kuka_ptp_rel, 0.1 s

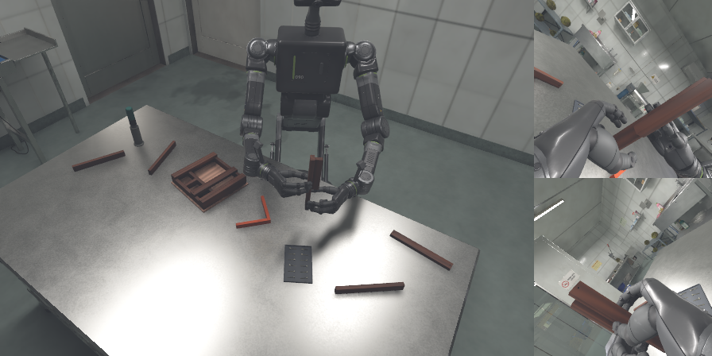R joints 45 3 -11 60 93 -45 14, 665 -10 237, 1 100 5, 100 -1 3, 22, tips 14 28 124, 23 64 126, 7 64 125, -10 43 56, -22 42 51. L joints 50 13 -38 49 130 -35 -7, 665 7 163, 0 -100 -1, -100 0 0, 51, tips 15 -14 124, 23 -80 125, 7 -80 125, -10 -39 63, -21 -39 58. Torso joints 279. Base. Camera 1542 -95 1059, -73 -4 -68, -6 100 1

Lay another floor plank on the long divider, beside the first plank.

R: GRIP(7.0)
L: PTP_REL {A1 -0.18, A2 0.62, A3 0.27, A4 0.25, A5 0.05, A6 -0.49, A7 0.12}
L: GRIP(52.1)
